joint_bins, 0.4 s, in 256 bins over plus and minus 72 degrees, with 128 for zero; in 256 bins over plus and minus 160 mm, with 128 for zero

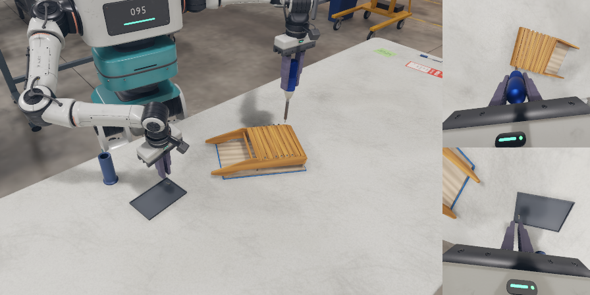R joints 65 23 -77 82 -99 92 39, 438 -83 50, -23 9 -97, 28 -95 -15, 10. L joints 88 67 -76 100 -89 101 -145, 447 377 232, 1 0 -100, 3 -100 0, 37. Torso joints 366. Base. Camera 1227 -339 809, -67 39 -63, 51 86 0

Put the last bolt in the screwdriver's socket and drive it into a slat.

125 127 126 125 125 123 126 19 126 130 127 131 127 125 129 54 128 128 128 128
